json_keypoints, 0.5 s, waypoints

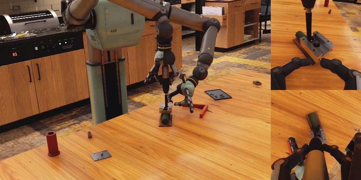R 536 -13 188, 0 -1 -100, -79 -61 1, 24, tips 0 -22 144, 23 87 141, 0 20 146, -23 78 145. L 504 45 55, 15 -87 -47, -99 -17 0, 16, tips 0 18 129, 23 -102 129, 0 -16 131, -23 -103 129. Base. Camera 1766 -872 660, -82 47 -32, 51 86 -6
{"right": {"points": [535.3, -11.1, 308.1, 553.1, 0.6, 187.9, 518.0, -26.4, 188.3], "thumb": [0.0, -22.1, 144.1], "index": [23.0, 87.3, 141.1], "middle": [0.0, 19.8, 146.1], "ring": [-23.0, 77.8, 144.9]}, "left": {"points": [486.1, 150.0, 110.5, 486.5, 42.2, 54.7, 521.9, 48.4, 54.6], "thumb": [0.0, 17.9, 129.0], "index": [23.0, -102.2, 129.1], "middle": [0.0, -15.9, 130.6], "ring": [-23.0, -102.8, 128.9]}, "base": [0.0, 0.0, 0.000]}

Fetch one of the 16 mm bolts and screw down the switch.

{"right": {"points": [534.4, -12.4, 296.7, 545.0, -4.8, 176.5, 521.5, -23.0, 177.0], "thumb": [0.0, 5.4, 130.4], "index": [23.0, 87.0, 141.3], "middle": [0.0, -21.9, 122.4], "ring": [-23.0, 77.5, 145.1]}, "left": {"points": [486.4, 149.8, 110.5, 486.8, 42.1, 54.6, 522.2, 48.3, 54.5], "thumb": [0.0, 18.5, 129.1], "index": [23.0, -102.1, 129.4], "middle": [0.0, -15.6, 130.6]}}
